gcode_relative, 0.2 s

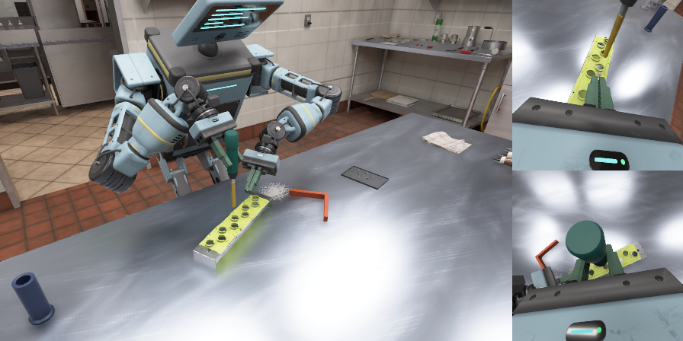R 552 -177 237, 70 13 -71, 19 -98 0, 29. L 516 -101 102, 42 -75 -50, -86 -51 4, 2. Base. Camera 1145 -542 601, -70 52 -49, 60 80 0

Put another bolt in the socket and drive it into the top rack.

T1 G91 G1 X0.0 Y0.0 Z0.0 A0.0 B0.0 C0.0 S0.0
T2 G91 G1 X4.9 Y-26.2 Z-12.4 A-0.7 B-2.0 C-0.5 S0.0
